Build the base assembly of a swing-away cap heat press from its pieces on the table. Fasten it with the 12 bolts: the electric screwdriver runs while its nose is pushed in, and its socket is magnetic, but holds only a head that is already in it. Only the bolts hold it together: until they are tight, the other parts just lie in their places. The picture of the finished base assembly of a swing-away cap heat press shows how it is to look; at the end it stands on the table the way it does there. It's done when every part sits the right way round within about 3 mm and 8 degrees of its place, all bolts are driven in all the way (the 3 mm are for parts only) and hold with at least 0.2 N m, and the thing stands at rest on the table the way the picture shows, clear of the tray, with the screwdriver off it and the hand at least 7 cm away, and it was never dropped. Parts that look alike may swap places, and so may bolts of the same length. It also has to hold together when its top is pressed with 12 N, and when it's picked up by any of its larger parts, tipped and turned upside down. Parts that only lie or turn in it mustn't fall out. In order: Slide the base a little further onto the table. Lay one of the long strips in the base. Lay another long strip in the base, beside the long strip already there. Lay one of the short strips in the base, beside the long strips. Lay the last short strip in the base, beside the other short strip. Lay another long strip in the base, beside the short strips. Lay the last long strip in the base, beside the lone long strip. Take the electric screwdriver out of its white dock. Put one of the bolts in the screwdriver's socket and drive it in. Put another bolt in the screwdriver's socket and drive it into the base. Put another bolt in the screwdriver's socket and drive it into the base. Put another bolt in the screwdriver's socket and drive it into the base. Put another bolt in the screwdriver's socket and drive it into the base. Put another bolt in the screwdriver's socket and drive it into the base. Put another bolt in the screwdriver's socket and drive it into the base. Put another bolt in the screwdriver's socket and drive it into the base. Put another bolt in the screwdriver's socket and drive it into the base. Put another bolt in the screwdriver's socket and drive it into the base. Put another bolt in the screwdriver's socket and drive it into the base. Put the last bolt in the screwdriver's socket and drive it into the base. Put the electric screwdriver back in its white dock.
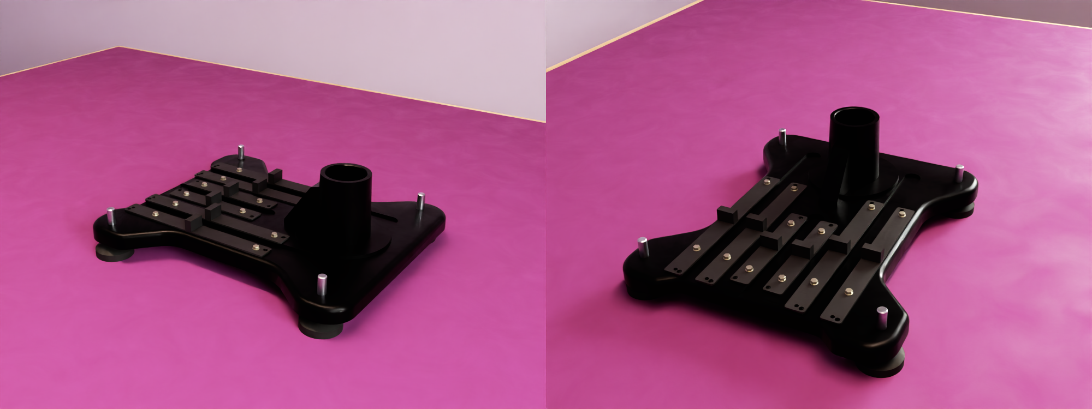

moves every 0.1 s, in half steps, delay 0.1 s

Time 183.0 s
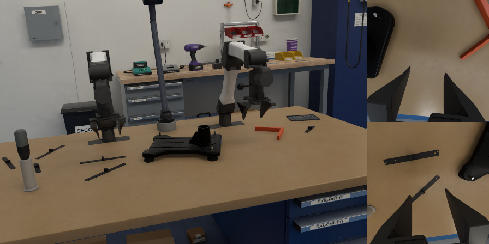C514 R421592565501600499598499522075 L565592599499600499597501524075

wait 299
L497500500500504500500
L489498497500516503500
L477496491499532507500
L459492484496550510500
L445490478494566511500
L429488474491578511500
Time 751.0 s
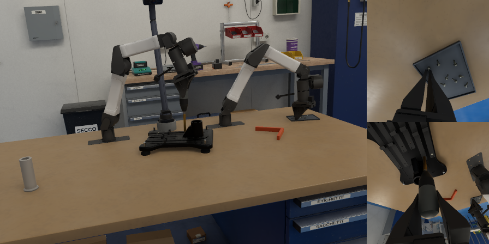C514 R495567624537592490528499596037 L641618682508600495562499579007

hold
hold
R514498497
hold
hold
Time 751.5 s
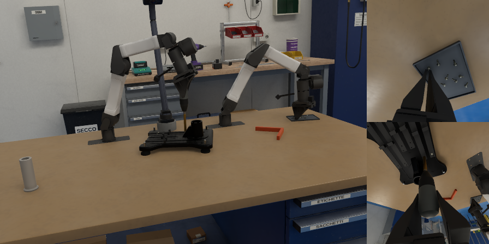C514 R495567624537592490528499596037 L641618682508600495562499579007

hold
hold
hold
hold
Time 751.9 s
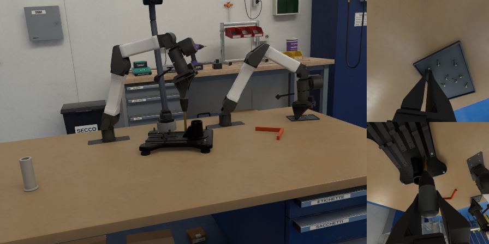C514 R496568624537592490528499596037 L641618682508600495562499579007

hold
R514496497
hold
R514496497499500493500
R514496497
R514494497
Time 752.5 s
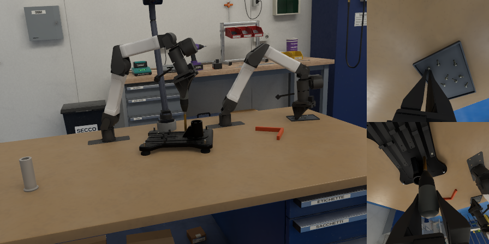C514 R496568624537592490529499596037 L641618682508600495562499579007

hold
R517492497
hold
hold
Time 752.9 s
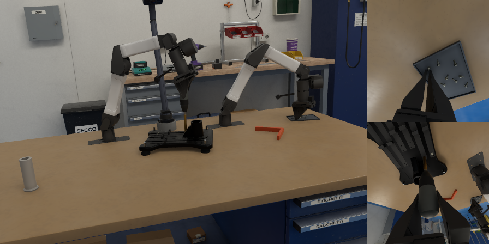C514 R496568624537592490529499596037 L641618682509600495562499579007

hold
hold
hold
hold
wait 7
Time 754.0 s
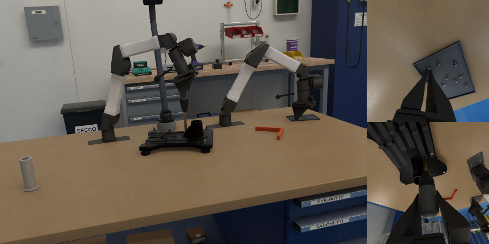C514 R496568624537592490529499596037 L641618682509600495562499579007

hold
hold
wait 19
L503504500499500499493
R513494499
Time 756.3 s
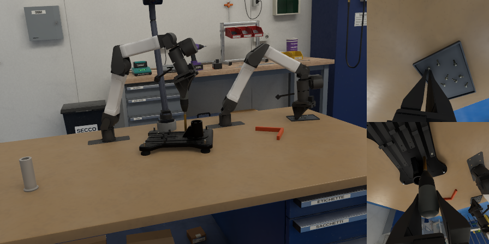C514 R496568624537592490529499596037 L641618682508600495561499579001

R507494499499500496500
R504496499
R499496499499500499500
hold
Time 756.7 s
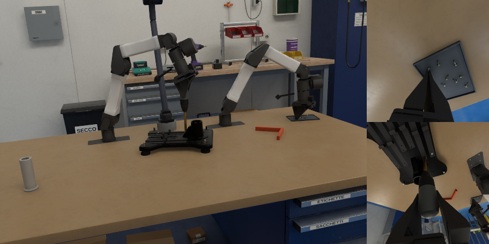C514 R496568624537592490528500596037 L641618682509600495561499579001

R501496499
R504494499499500496500
R509494497
R511494497499500493500
R511496497
hold
R514494497
hold
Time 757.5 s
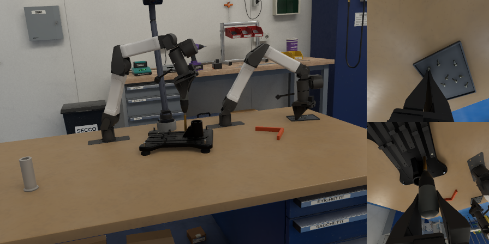C514 R496569624537592490529500596037 L641618682509600495561499579001

R513494496
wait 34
L500498494500500500500
R510494499 L493482487497496503500
R508496500 L489470472493490504500
R507502499 L491462439487484504500
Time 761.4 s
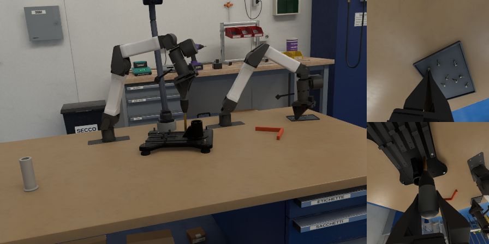C514 R496569624537592489529500596037 L641617682509600495561499579001

R506508500499500496500 L488466405480480503500
R503514500500502497500 L485480374476478504500
R499518501500502500500 L480490357472476505500
R496518501501502501500 L473494350472478508500
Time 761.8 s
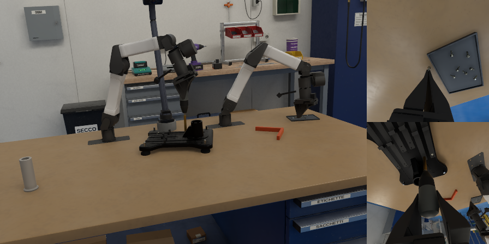C514 R495570624538592489528500596037 L641613669508599489557504582001

R496516501 L466492348473478510500
R496514501501502504500 L459492350474480511500
R499514501 L452490354474480514500
L443488357476480515500
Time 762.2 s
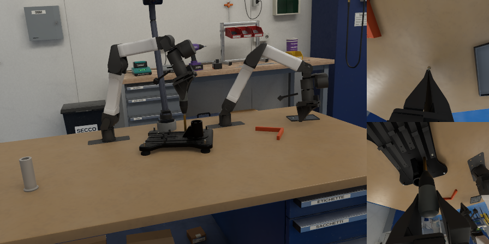C514 R495570624538592489529500596037 L635613648505598478552516584001

L437486360477482517500
L430484361479482521500
L425482364480482522500
L420482368481482524500
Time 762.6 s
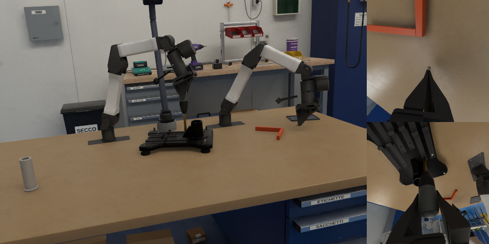C514 R495570624538592489529500596037 L626612628498595470546527584001

L415482373483484525500
L412480379484484527500
L409480385486484528500
L403480390487484530500
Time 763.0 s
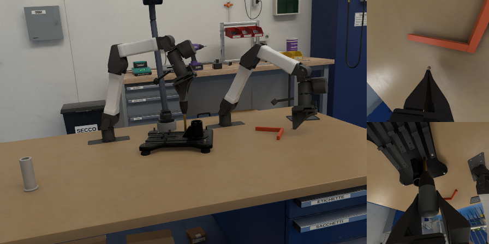C514 R495570624538592489529500596037 L613610610489593464540538584001

L398480393488484531500
L392480399490486532500
L386478404493486535500
L380476410494488537500
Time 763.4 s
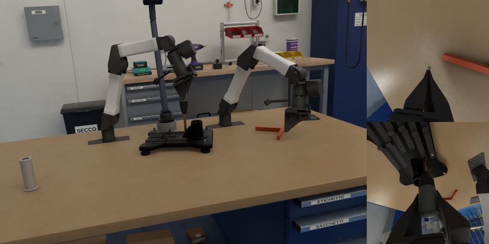C514 R495570624538592489529500596037 L595608594477588459531546583001

L375472416497488537500
L370470423501488538500
L368468428503488540500
L366466435505490540500
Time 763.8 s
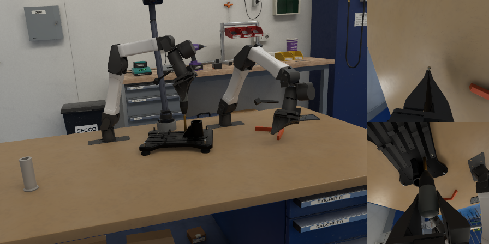C514 R495570624538592489529500596037 L577604583464584459522551584001

L365466442507490538500
L366466449510492538500
L366466458511492540500
L366466461514492540500
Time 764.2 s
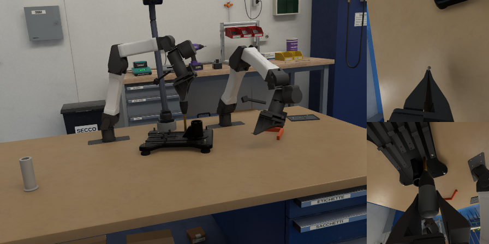C514 R495571624538592489529500596037 L559601577453579461514550585001

L364466465517494540500
L363464472520496540500
L364462482521496538500
L364462490524498536500
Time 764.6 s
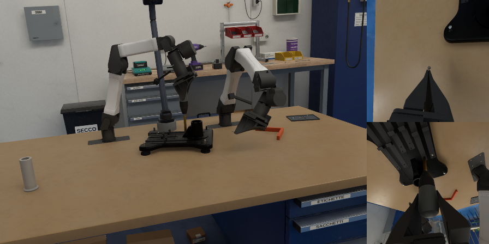C514 R495571624538592489529500596037 L539597573440573467507545589001

L373464499524500533500
L388470503520504526500
L411476506515504519500
L439484504508506511500
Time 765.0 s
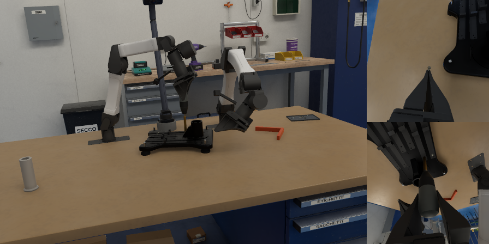C514 R495571624538592489528500596037 L520593573431568476504537593001

L463490503
L482494501501502504500
hold
hold
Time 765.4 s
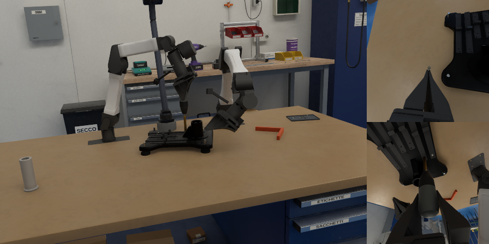C514 R495571624538592489528500596037 L514592574428567480506535594001

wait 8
R496504501 L494496500
R489490500501504504500 L486494506500502503500
R479470498499508504500 L470490513500506503500
R465450493496518501500 L443488522500514503500
R445430487490530496500 L423486531500518503500
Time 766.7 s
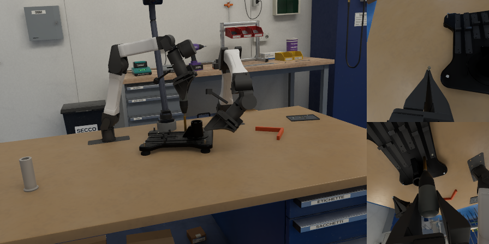C514 R495569624538592489529500596037 L512592575428567481507534594001

R421422482485542490500 L413486535503520503500
R400418481480552483500 L418480536503518503500
R380424478480556480500 L435476536504514501500
R369432475480558477500 L453470532503508500500
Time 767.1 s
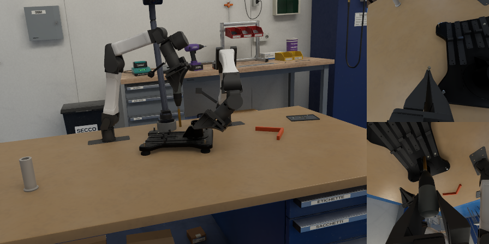C514 R484558623540589478543503590037 L499591580426566489517534592001

R369440475479560473500 L473472521501504499500
R384444474478560466500 L487480513
R421448460476564453500 L496490507501500499500
R471448442476566439500
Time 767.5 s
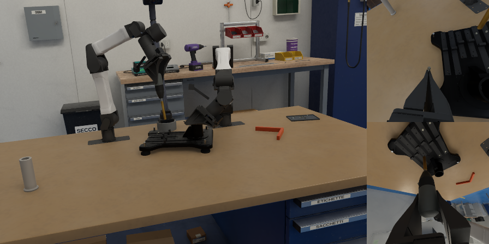C514 R462549621543580458567503574037 L495587584425566492521535592001

R533450420475568426500
R586448404472568415500
R610448400472564412500
R611446405474560414500
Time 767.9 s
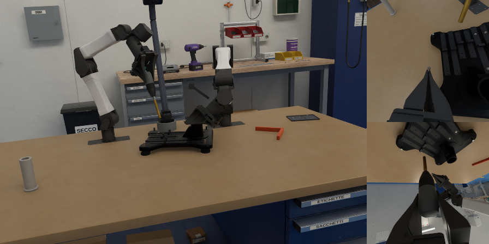C514 R462548614545567441583493555037 L494587584425566492521535592001

R595448414478552421500
R575454428482544433500
R556466448488530450500
R538480468490518467500
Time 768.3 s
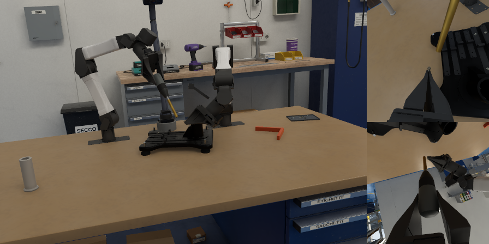C514 R472548604546551427589474538037 L495587584425566492521534592001

R523490483494506483500
R511494494496500493500
R507490496
hold
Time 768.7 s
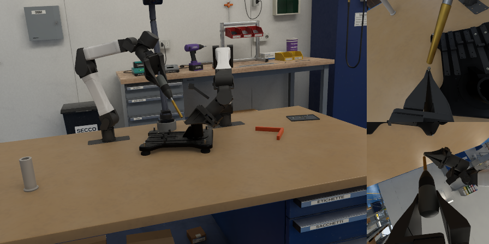C514 R474549602545548425589471535037 L495587584425566492521535592001

hold
hold
hold
hold
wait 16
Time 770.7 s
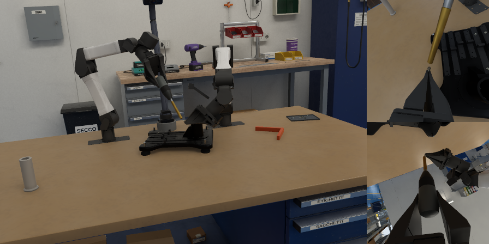C514 R474550603545549425589472536037 L494587584425566492521535592001

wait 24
R511478494 L499496499499500499500
R513476493494502489500 L496496496
L493496496
L493496499
L494498506
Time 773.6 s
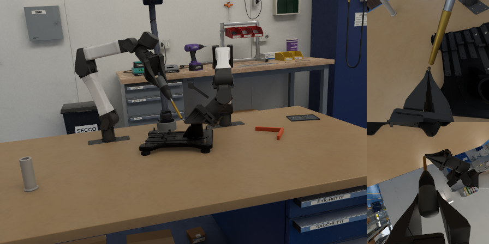C514 R474550603546549426589472536037 L494586584425566492521535591001

L496496507
L497494508501498499500
L497492506
L497490503
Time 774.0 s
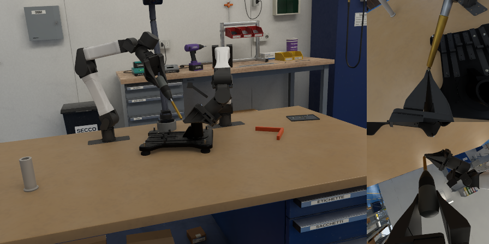C514 R474550603546549426589472536037 L493585585425566492521535591001

L496490501500500500500
L500490500
L503490500499500501500
hold
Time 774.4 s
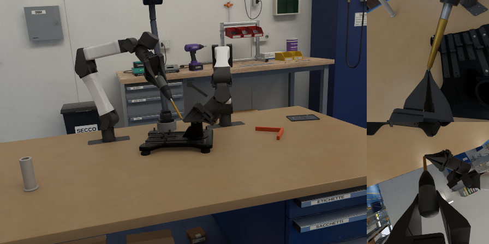C514 R474550603546549426589472536037 L493585584426566491521535591001

hold
L494494506
L491494506
L491494506
L491496503
L492498500500500503500
